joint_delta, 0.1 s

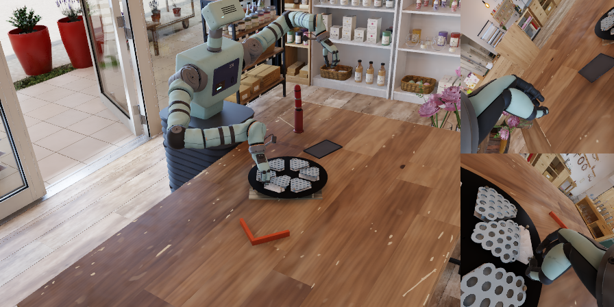R joints 47 62 -41 108 70 -112 126, 537 -327 45, -2 3 -100, 73 -68 -4, 7, tips 15 25 91, 15 54 91, 5 36 62. L joints 58 105 -28 121 115 -76 55, 469 332 296, 0 1 -100, -98 18 0, 10, tips 13 -27 105, 18 -51 105, 3 -50 105. Torso joints 187. Base. Camera 1396 -1573 1007, -55 68 -48, 80 60 -7

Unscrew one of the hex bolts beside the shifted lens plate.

R502493495494500485519501t500499499i500500500m500500500 L500500500500500500500499t500500500i500500500m500500500 B500500500
